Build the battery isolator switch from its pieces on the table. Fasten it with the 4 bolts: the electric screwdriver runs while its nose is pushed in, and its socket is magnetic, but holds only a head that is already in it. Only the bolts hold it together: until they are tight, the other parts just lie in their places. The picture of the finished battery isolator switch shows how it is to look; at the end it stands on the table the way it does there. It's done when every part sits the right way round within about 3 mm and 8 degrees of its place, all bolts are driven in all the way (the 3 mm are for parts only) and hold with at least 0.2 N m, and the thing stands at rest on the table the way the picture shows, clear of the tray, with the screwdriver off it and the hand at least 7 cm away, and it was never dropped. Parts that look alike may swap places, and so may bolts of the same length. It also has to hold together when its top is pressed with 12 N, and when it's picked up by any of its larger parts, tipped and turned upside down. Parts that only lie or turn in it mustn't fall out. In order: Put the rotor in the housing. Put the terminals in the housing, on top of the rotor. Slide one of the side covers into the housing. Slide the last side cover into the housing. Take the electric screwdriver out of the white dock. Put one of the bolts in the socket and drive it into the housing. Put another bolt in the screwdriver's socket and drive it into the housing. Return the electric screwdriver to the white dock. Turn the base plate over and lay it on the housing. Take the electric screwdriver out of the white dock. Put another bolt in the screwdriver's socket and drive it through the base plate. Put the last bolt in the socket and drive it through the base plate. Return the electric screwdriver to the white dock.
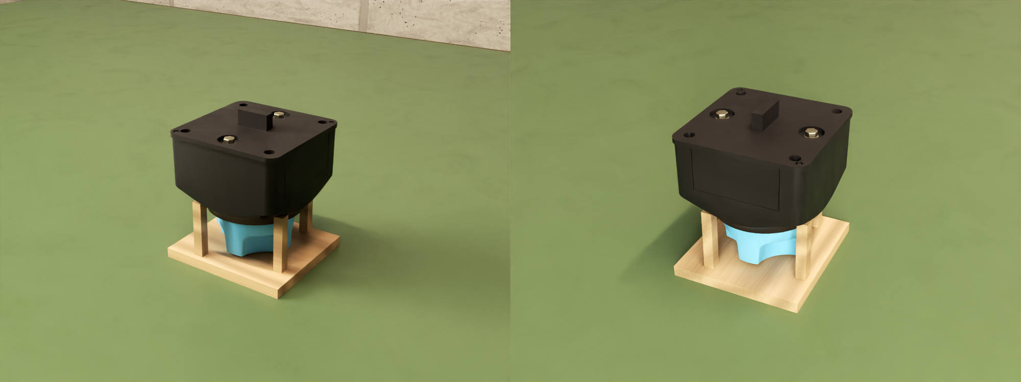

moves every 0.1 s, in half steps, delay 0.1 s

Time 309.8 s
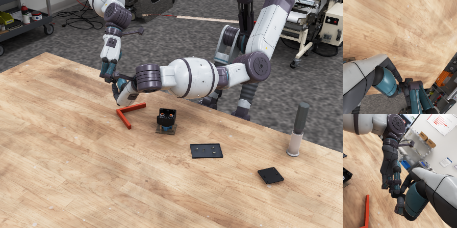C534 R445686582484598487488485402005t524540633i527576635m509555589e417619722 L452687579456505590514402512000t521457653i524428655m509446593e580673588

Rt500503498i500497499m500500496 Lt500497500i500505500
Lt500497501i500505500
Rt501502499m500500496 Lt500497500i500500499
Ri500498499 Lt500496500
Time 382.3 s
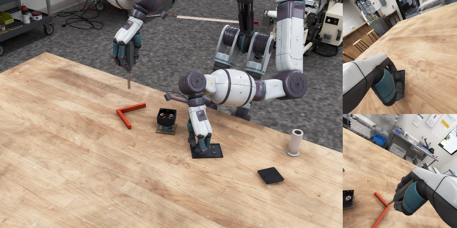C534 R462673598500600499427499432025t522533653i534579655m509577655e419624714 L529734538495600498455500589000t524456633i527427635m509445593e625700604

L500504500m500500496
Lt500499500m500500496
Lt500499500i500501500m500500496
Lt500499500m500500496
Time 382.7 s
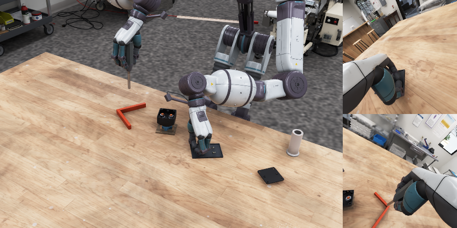C534 R462673597500600499427499432025t522533653i534579655m509577655e419624714 L529734538495600498455500589000t525452631i528430633m509446587e626700604

Lt500498500i500502501m500500496
Rt504533489 Lm500500496
Lm500500496
Lt500498500i500502500m500499497
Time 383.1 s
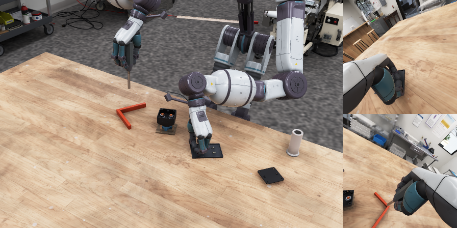C534 R462673597500600499427499432025t522533653i534579655m509577655e419624714 L529734538495600498455500589000t525451631i528432633m509446583e626700604

hold
Ri497483494 Lm500499499
Li500500501
Lm500500502
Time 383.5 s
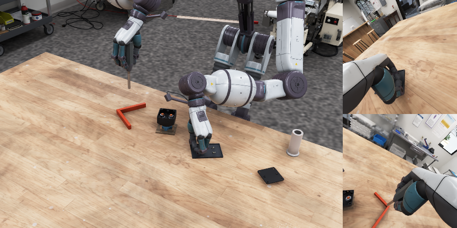C534 R462673597500600499427499432025t522533653i534579655m509577655e419624714 L529734538495600498455500589000t525450632i528433633m509445579e626700604

Lm500500503
L500500500i500501500
L500494500t500498500i500502500m500500501
L500484500t500498499m500500499
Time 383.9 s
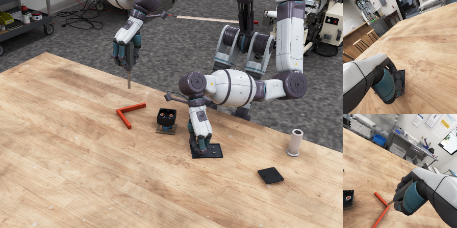C534 R462673598500600499427499432025t522533653i534579655m509577655e419624714 L529734538495600498455500589000t525450632i528433634m509445582e626700604

L500474498t500497499i500503499m500500498
L500468498
L500470498m500500498e498488486
L500478498
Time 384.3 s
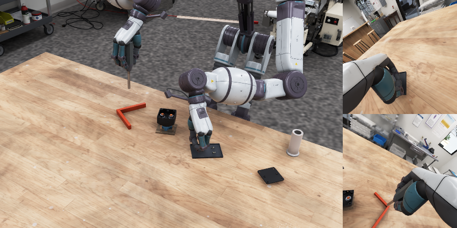C534 R462673597500600499427499432025t522533653i534579655m509577655e419624714 L529730537495600498455500589000t524450632i528433634m509445580e625699603

L500488500
hold
hold
hold
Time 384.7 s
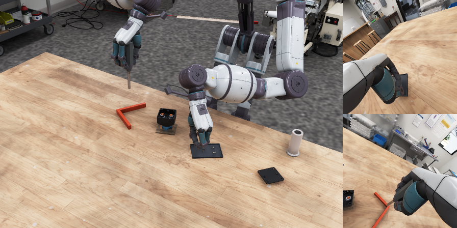C534 R462673597500600499427499432025t522533653i534579655m509577655e419624714 L529726537495600498455500589000t524450632i528433634m509445579e625698602

hold
hold
hold
hold
hold
hold
hold
hold
hold
hold
hold
hold
hold
hold
hold
hold
Rt504533489
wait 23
Lt501497499
hold
hold
Li501503498
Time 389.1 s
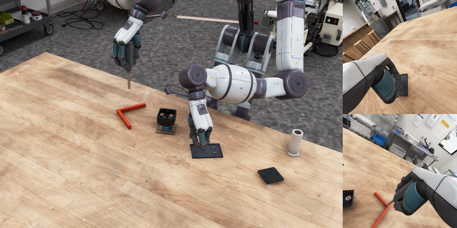C534 R462673597500600499427499432025t522533653i534579655m509577655e419624714 L529727537495600498455500589000t525449632i528433634m509445579e625698602

hold
hold
Rt505533489
hold
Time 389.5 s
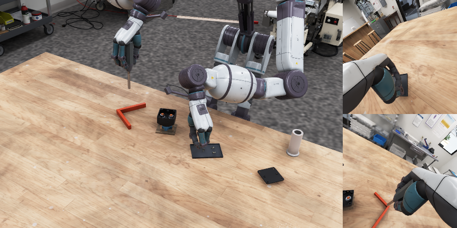C534 R462673597500600499427499432025t522533653i534579655m509577655e419624714 L529727537495600498455500589000t525449632i528433634m509445579e625698602

Ri496482494
Rt504533489
hold
hold
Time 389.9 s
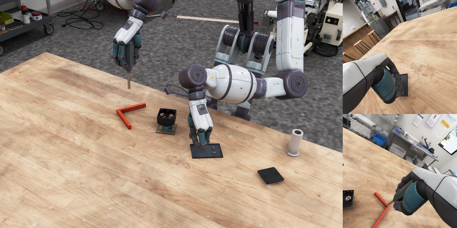C534 R462673597500600499427499432025t523533653i533579655m509577655e419624714 L529727537495600498455500589000t525449632i528433634m509445579e625698602

hold
hold
hold
hold
Rt503533489
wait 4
Ri498482494
hold
hold
hold
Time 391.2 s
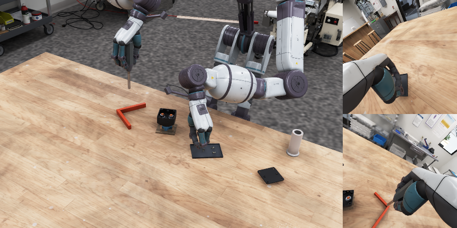C534 R462673597500600499427499432025t522533653i535579655m509577655e419624714 L529727537495600498455500589000t525449632i528433634m509445579e625698602

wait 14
L500498500
L500496500
L500492502
L500486506496506496500
L498478512492512490500
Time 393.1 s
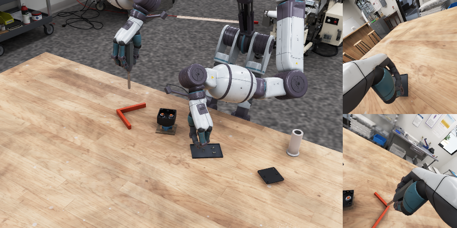C534 R462673597500600499427499432025t522533653i535579655m509577655e419624714 L529726537495600498455500589000t525449632i528433634m509445579e625698602

L498474520486522484500
L497474528480528480500
L499476536475536477500
L497476542471542473500e537476473
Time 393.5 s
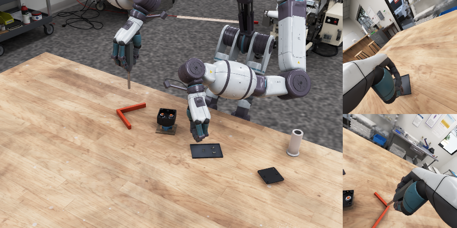C534 R462673597500600499427499432025t522533653i535579655m509577655e419624714 L529721541504599488469513594000t525449632i528433634m509445579e628696599

L499478542469544471500
L497482542469544471500
L499482542469544471500
L499480544469546469500e537468471
